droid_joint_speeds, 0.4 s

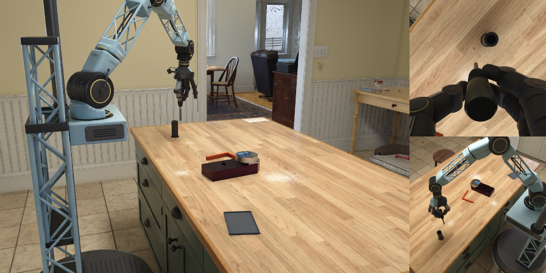R joints -30 36 18 93 -7 51 7, 573 505 1007, -3 8 -100, 75 67 3, 16, tips 0 -21 175, 30 14 177, 0 18 177, -30 95 176. Torso joints 506. Camera -14 -1526 1362, 32 91 -26, 94 -33 0

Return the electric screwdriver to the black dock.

[-0.18, 0.15, 0.03, -0.27, -0.06, 0.12, 0.01, 0.99, 0.000, 0.000, 0.000, 0.000, 0.000, 0.000, 0.000, 0.000, 0.000, 0.000, 0.000, 0.000, 0.000]
